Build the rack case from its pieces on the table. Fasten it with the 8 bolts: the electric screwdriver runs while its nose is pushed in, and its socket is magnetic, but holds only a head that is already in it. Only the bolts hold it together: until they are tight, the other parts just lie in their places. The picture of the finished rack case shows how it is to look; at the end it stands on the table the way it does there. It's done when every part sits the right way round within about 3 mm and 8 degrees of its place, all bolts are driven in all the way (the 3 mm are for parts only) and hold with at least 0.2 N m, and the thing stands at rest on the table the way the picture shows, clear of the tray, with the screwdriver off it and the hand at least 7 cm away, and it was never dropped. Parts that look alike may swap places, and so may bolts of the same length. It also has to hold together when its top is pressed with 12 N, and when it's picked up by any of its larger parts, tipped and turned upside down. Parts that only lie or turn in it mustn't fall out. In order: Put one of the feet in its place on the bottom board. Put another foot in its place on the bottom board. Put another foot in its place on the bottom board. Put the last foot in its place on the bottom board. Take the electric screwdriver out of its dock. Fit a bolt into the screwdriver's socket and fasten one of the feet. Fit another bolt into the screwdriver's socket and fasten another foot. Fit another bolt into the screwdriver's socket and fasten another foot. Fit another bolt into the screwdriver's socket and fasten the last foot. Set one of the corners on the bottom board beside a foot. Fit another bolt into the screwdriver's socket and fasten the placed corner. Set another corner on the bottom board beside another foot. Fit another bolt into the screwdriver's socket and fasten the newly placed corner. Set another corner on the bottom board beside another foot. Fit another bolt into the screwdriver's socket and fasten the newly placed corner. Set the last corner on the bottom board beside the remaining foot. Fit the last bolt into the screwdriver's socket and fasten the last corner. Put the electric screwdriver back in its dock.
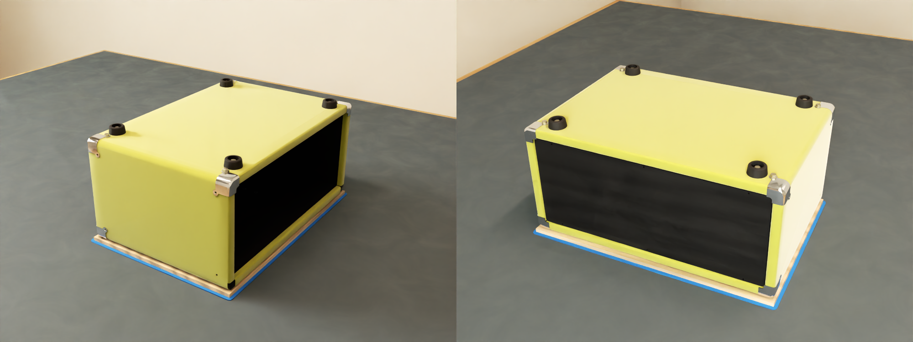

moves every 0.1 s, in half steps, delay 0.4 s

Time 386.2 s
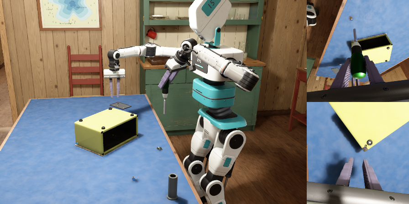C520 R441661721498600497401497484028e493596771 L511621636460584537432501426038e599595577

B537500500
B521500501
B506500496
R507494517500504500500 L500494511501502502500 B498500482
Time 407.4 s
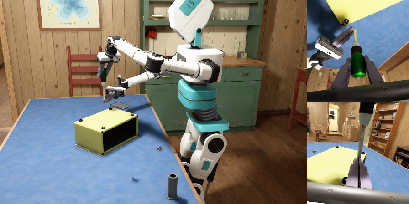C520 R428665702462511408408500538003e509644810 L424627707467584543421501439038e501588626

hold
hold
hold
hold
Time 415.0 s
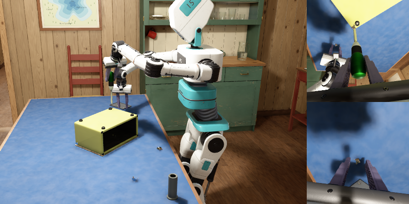C520 R450696768499598520400497509044e494616809 L435635714475584548412501452038e501593623

hold
hold
hold
hold
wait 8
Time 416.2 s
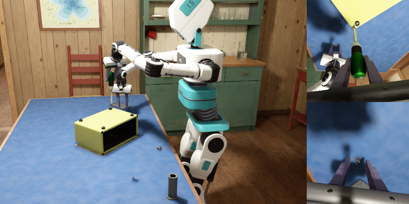C520 R450696768499598520400497509044e494616809 L435635714475584548412501452038e501593623

hold
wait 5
L500502500
L500510500
L502516499
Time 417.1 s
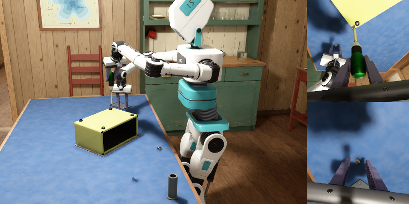C520 R450696768499598520400497509044e494616809 L435635714475584548412501452038e501593623

L501520497
L501518497
L502512499
L502506499
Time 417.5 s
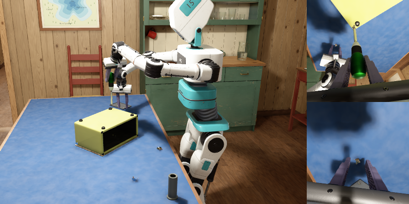C520 R450696768499598520400497509044e494616809 L435637715475584548412501452038e501594623

L500506500
L500504500
hold
L503500501
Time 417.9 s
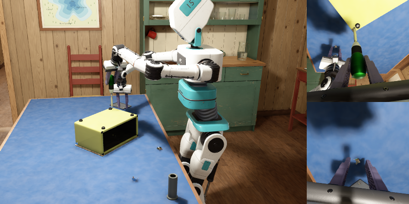C520 R450696768499598520400497509044e494616809 L435640714475584548412501452038e501596622

hold
hold
L499498498
hold
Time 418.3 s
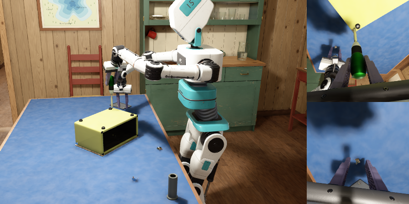C520 R450696768499598520400497509044e494616809 L435641714475584548412501452038e501596622

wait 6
L500500500
L500502500
L500504500
L504502498
L506500498
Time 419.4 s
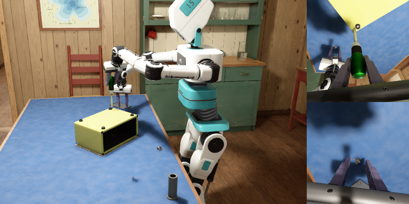C520 R450696768499598520400497509044e494616809 L435641714475584548412501452038e501597622

L502500499
L497500503
L496500502
L498500496
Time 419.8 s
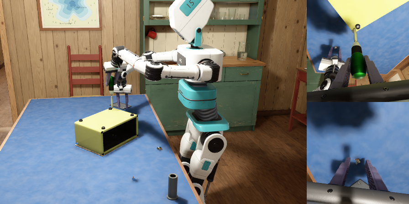C520 R450696768499598520400497509044e494616809 L436642714475584548412500452038e501597621

L500500496
L504500500
L502500504
L496500502e500492504
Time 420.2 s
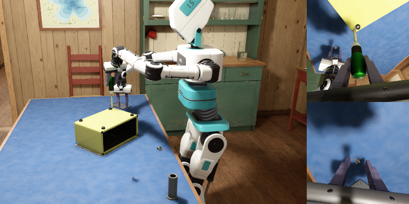C520 R450696768499598520400497509044e494616809 L435642714475584547412501453038e501597622

Re497492499 L497500499
L502500495
L504500498
L500500504
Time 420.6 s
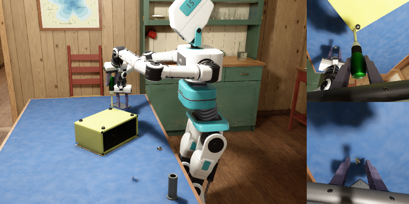C520 R450696767499598520400497509044e494617809 L435642714475584547412500452038e501596622

L500502504
L500504500
L500508496
L500514496
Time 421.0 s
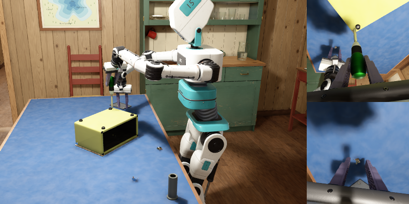C520 R450696767499598520400497509044e494615809 L436642714474584548412501452038e501596622

L499514498
hold
hold
hold
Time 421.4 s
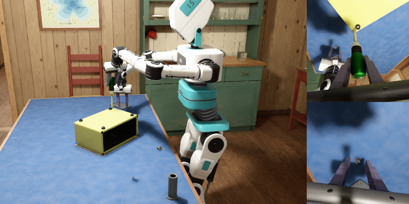C520 R450696767499598520400497509044e494615809 L436642714474584548412501452038e501597621

hold
hold
hold
hold
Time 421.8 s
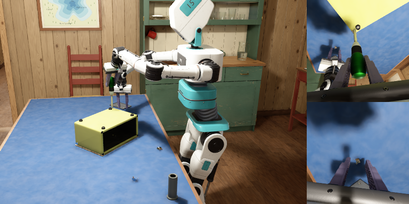C520 R450696768499598520400497509044e494615809 L436643714475584548412501452038e501597621

hold
hold
hold
hold
